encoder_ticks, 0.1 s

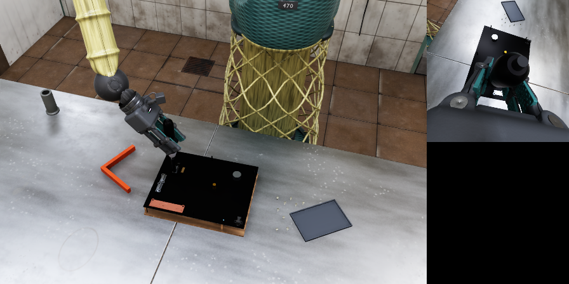R joints 136 38 1 112 23 -32 -127, 652 -293 936, 9 65 -76, 99 -14 -1, 29. Torso joints 695. Base. Camera 1410 -82 1762, -68 -9 -73, -13 99 0
3592,2477,2059,3327,2307,1682,603,29,695,0,0,2048

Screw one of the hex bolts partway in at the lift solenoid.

3593,2474,2060,3329,2307,1688,602,0,695,0,0,2048
